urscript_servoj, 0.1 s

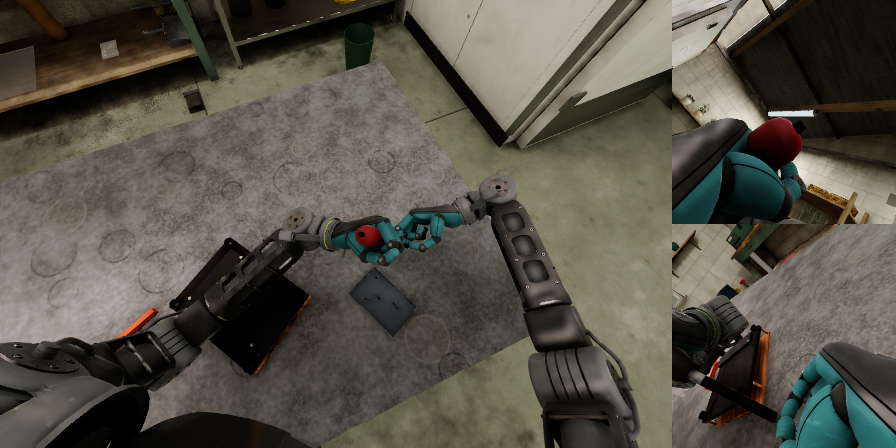R joints 47 19 -54 56 112 -100 -6, 434 -55 130, -96 16 -24, 23 91 -33, 0, tips 18 41 105, 19 54 107, 6 45 63, -10 44 56. L joints -3 13 -23 109 127 -61 -23, 338 -30 292, -55 -81 20, -76 38 -52, 0, tips 35 -64 103, 20 -39 67, 5 -38 67, -10 -35 61. Torso joints 358. Base. Camera 211 22 736, 33 14 -93, 40 -92 0
servoj([0.8261, 0.3273, -0.9510, 0.9825, 1.9581, -1.7416, -0.1067]) # right
rq_move(255) # right
set_thumb([0.018, 0.041, 0.105]) # right
set_index([0.019, 0.054, 0.107]) # right
set_middle([0.006, 0.045, 0.063]) # right
set_ring([-0.010, 0.044, 0.056]) # right
servoj([-0.0519, 0.2185, -0.3928, 1.8950, 2.2173, -1.0706, -0.3972]) # left
rq_move(255) # left
set_thumb([0.035, -0.064, 0.103]) # left
set_index([0.020, -0.039, 0.067]) # left
set_middle([0.005, -0.038, 0.067]) # left
set_ring([-0.010, -0.035, 0.061]) # left
set_torso([0.358])
set_base([0.000, 0.000, 0.0000])

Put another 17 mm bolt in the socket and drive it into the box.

servoj([0.8240, 0.3330, -0.9494, 0.9952, 1.9600, -1.7410, -0.1005]) # right
set_thumb([0.019, 0.046, 0.103]) # right
set_index([0.020, 0.050, 0.105]) # right
set_ring([-0.010, 0.043, 0.056]) # right
servoj([-0.0488, 0.2183, -0.3941, 1.8924, 2.2170, -1.0726, -0.3972]) # left
set_thumb([0.034, -0.066, 0.102]) # left
set_index([0.022, -0.047, 0.057]) # left
set_middle([0.006, -0.044, 0.058]) # left
set_ring([-0.010, -0.042, 0.055]) # left
set_base([0.000, 0.000, 0.0001])
